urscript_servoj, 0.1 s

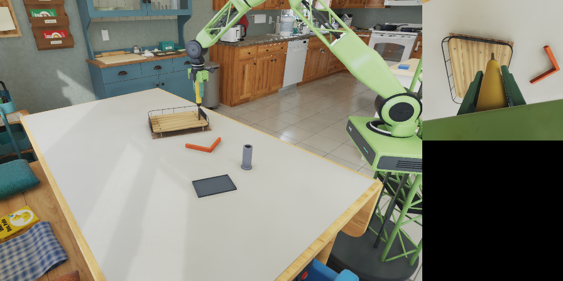R joints 12 45 88 0 48 118, 927 -180 177, 0 -1 -100, -77 63 -1, 34. Torso joints 618. Base. Camera 638 1105 600, 15 -87 -47, -99 -17 -1
servoj([0.2033, 0.7796, 1.5358, -0.0009, 0.8296, 2.0650])
rq_move(171)
set_torso([0.618])
set_base([0.000, 0.000, 0.0000])

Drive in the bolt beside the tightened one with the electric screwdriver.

servoj([0.2040, 0.7825, 1.5417, 0.0020, 0.8162, 2.0625])
rq_move(254)
set_base([0.000, 0.000, -0.0003])
